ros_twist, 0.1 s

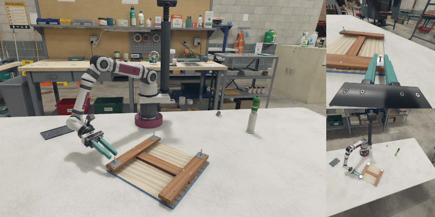R 424 -173 831, 65 69 -31, 73 -68 0, 19. Camera 1093 -66 1278, -92 13 -36, 13 99 2

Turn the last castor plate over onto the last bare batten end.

twist: {linear: {x: -0.003, y: 0.063, z: 0.107}, angular: {x: 0.05, y: 0.17, z: 0.16}}
gripper: {position: 0.052}
